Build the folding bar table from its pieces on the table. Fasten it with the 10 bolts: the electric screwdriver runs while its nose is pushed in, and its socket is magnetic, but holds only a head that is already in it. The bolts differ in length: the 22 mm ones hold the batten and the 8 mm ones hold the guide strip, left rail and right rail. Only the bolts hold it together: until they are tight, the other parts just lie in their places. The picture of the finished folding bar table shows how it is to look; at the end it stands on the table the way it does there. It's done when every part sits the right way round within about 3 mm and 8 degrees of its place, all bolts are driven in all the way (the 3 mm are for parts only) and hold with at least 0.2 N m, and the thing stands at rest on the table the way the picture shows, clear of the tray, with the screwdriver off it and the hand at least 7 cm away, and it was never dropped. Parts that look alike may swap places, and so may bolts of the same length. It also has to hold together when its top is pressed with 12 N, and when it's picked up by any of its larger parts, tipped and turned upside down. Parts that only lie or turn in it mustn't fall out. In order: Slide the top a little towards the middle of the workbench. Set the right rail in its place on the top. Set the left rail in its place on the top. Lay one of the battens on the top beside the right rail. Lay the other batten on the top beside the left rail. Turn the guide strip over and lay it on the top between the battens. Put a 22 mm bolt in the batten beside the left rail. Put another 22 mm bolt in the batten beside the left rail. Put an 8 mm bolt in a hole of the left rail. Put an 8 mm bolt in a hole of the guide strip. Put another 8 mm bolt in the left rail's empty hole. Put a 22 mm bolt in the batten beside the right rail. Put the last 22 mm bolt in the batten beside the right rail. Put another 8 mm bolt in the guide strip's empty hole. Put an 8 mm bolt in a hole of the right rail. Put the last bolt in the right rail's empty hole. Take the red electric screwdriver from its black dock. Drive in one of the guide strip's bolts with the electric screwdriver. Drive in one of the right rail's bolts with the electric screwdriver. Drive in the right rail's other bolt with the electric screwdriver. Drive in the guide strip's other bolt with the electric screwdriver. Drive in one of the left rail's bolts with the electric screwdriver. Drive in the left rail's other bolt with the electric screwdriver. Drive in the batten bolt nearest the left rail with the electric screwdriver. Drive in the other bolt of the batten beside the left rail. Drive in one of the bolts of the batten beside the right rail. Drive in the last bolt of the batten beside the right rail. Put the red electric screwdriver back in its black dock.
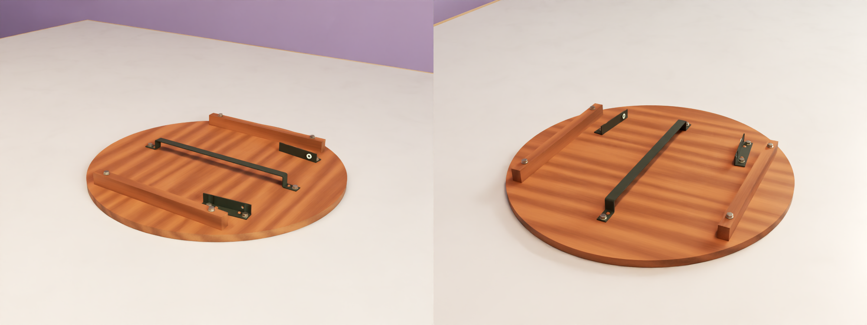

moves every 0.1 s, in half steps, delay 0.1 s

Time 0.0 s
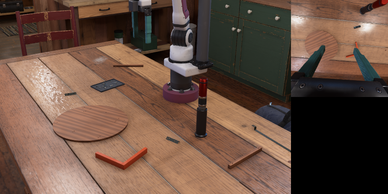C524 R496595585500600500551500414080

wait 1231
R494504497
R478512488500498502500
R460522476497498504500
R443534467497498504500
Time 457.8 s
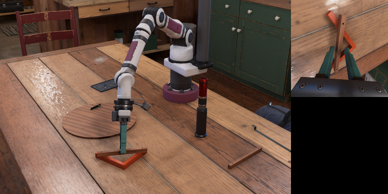C524 R478680530496591460516461409028

R500500502531504510500
R500502502535504510500
R497502504536504513500
R497500504532504512500
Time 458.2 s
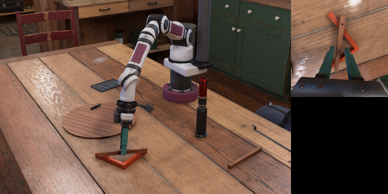C524 R478681530489598483516485402028

R500498502525502509500
hold
R500502500504500501500
hold
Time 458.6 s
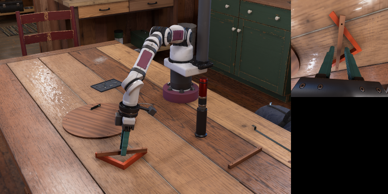C524 R478680530484599497515500401028

hold
hold
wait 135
R500500502
R497502504500500502500
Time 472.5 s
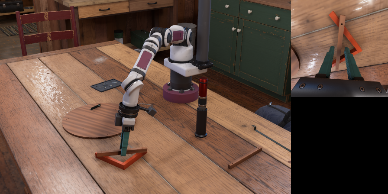C524 R478681530484599498515500401028

hold
hold
R498500500
R498500500500500500472
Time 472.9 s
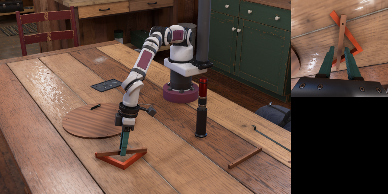C524 R478681531483598498515500401028

hold
hold
hold
hold
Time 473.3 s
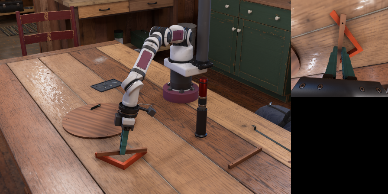C524 R478681531483598498515500401010

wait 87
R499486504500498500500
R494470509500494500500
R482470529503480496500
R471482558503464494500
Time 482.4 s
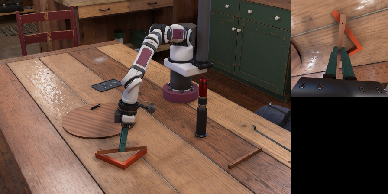C524 R477678531483598497517500401010

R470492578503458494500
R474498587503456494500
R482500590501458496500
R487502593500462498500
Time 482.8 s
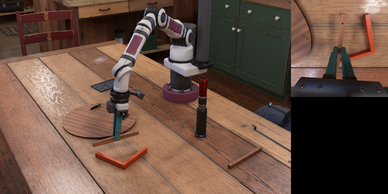C524 R471675547488599493546499411010

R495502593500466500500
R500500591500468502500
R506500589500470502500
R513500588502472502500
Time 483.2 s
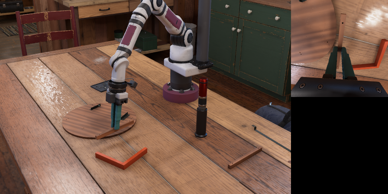C524 R469675567490599487568497427010

R516506580501476504500
R514516568501480504500
R508526544502488502500
R503532519502494500500
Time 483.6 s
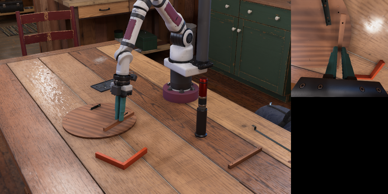C524 R472677584490598484581499441010

R501522506
R500508502
hold
hold
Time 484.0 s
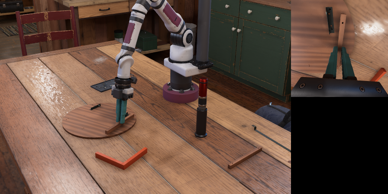C524 R472681587490598485582500443010

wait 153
R502504500
R502510500502498500500
R502514500
R502516498
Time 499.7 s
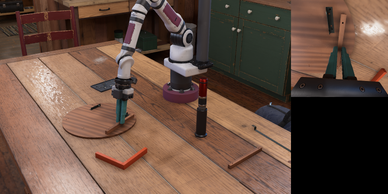C524 R472682587489598486582501443010

R502514500
hold
hold
hold
R502510500
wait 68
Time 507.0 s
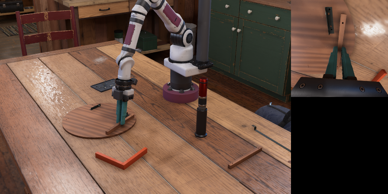C524 R473683587489598486583501444010

hold
hold
hold
hold
hold
hold
hold
hold
hold
hold
hold
hold
hold
hold
hold
hold
hold
hold
hold
hold
hold
hold
hold
hold
hold
hold
hold
hold
hold
hold
hold
hold
hold
hold
hold
hold
hold
hold
hold
hold
hold
R502508500
R502504500
R502500500
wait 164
R500502500502500498500
R500506500504500499500
R500508500
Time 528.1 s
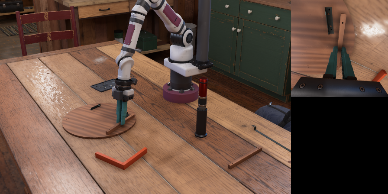C524 R473683587490599487582501443010

R500510500
hold
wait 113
R502508500
R502502500
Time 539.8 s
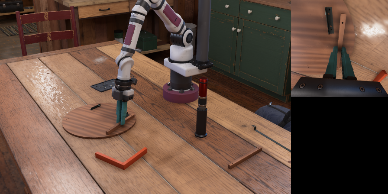C524 R473683587490599487583501444010

R502500500
hold
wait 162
R500502500502500498500
R500502500505500497500
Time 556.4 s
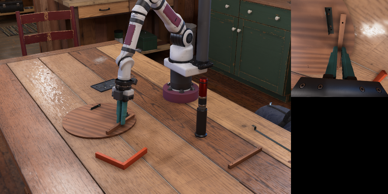C524 R473683587490599487582501443010

R500506500
R502508500
hold
hold
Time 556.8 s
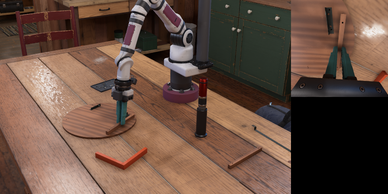C524 R473683587491599489582501443010

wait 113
R500506500
R500500500
hold
hold
hold
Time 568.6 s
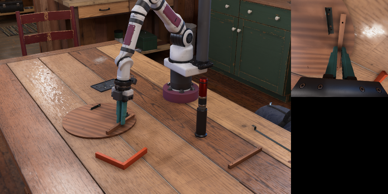C524 R473683587491599489582501443010

hold
hold
hold
hold
hold
hold
hold
hold
hold
hold
hold
hold
hold
hold
hold
hold
hold
hold
hold
hold
hold
hold
hold
hold
hold
hold
hold
hold
hold
hold
hold
hold
hold
hold
hold
hold
hold
hold
hold
hold
hold
hold
hold
hold
hold
hold
hold
hold
hold
hold
hold
hold
hold
hold
hold
hold
hold
hold
hold
hold
hold
hold
hold
hold
hold
R502498500
hold
R500500500
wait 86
R500500500498500502500
R498502500495500503500
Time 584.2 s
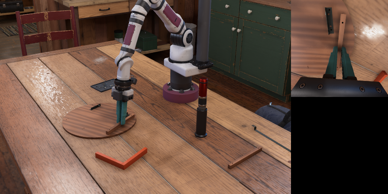C524 R473682587491599489582501443010

R498504500
R500506500
hold
hold
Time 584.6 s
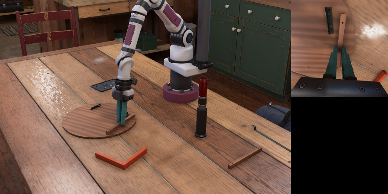C524 R473683587490599488582501443010

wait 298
R500506500500500500515
R500506500500500500513
hold
hold
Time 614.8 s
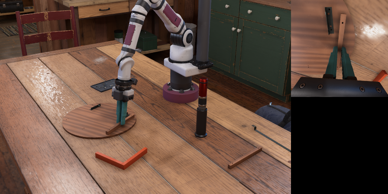C524 R473683587490599487582501443014

hold
hold
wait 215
R500492500
R500472498
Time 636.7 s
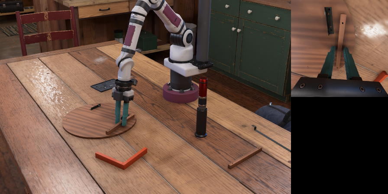C524 R473683587490599487582501443023

R504456487500500498505
R514456458501502496500
R525466431501504496500
R537482417501504494500
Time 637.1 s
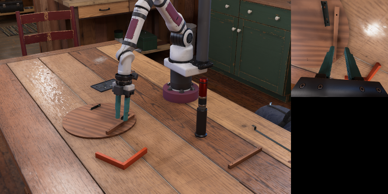C524 R475675580491599488582500442028

R547496411501504494500
R553502410501504494500
R558504413501504494500
R564504418499506494500
